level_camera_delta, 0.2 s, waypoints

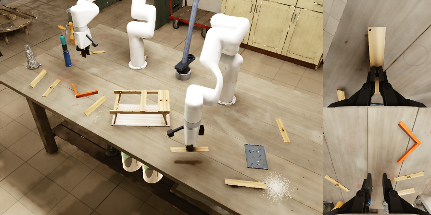R -459 926 1585, 0 100 0, -50 0 -86, 24. L 135 1041 934, 0 100 0, -3 0 100, 7. Camera 1126, 0 65 76, 100 0 0

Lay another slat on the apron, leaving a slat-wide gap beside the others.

R500500500 L477470535500520500493
